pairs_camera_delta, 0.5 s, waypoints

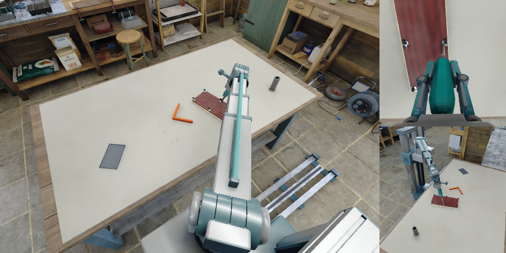R 226 -202 1113, -8 28 96, 69 -68 25, 28. Base. Camera 902, 0 -61 -79

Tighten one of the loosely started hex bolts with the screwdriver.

position x=+0 y=+1 z=-5 rotation rx=+0.9 ry=-0.3 rz=+0.2 grip=-28
